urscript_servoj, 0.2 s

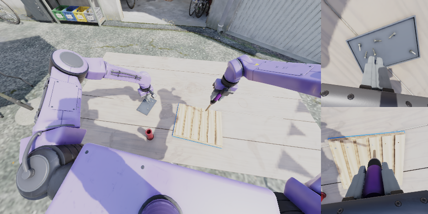R joints 127 34 40 96 100 74 16, 530 -212 970, 0 1 -100, 7 -100 -1, 31. L joints 104 30 40 87 -57 -58 105, 538 214 809, 1 1 -100, -70 72 0, 4. Torso joints 769. Base. Camera 116 15 1468, 49 11 -86, 22 -97 0
servoj([2.2158, 0.5980, 0.6908, 1.6799, 1.7423, 1.2960, 0.2775]) # right
rq_move(172) # right
servoj([1.8231, 0.5175, 0.6968, 1.5157, -0.9868, -1.0069, 1.8282]) # left
rq_move(245) # left
set_torso([0.769])
set_base([0.000, 0.000, 0.0000])

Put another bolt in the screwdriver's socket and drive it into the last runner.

servoj([2.2144, 0.6548, 0.6512, 1.6499, 1.7242, 1.2993, 0.1963]) # right
rq_move(199) # right
servoj([1.9240, 0.4444, 0.5370, 1.6421, -1.3345, -0.8763, 2.0575]) # left
rq_move(237) # left
set_base([0.000, 0.000, -0.0001])
